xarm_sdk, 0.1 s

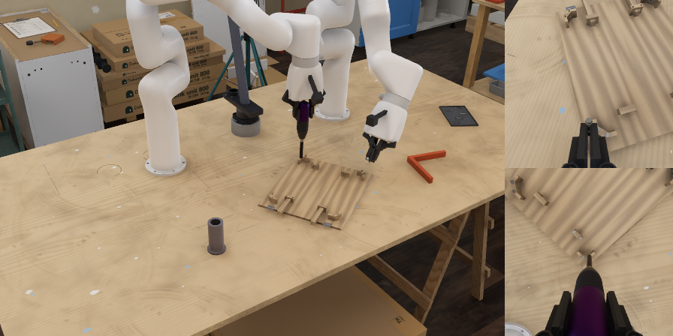R 279 30 190, 0 1 -100, -23 -97 -1, 35. L 462 153 94, 15 -55 -82, -97 -26 0, 2. Camera 1516 -924 983, -71 45 -54, 53 85 0
right.set_servo_cartesian([279.2, 29.7, 189.9, -179.4, -0.1, -13.2])
right.set_gripper_position(332)
left.set_servo_cartesian([461.8, 152.8, 94.3, -179.8, -35.0, -75.0])
left.set_gripper_position(18)

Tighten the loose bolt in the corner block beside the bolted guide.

right.set_servo_cartesian([278.7, 28.9, 190.9, -179.6, 0.0, -13.4])
right.set_gripper_position(4)
left.set_gripper_position(0)
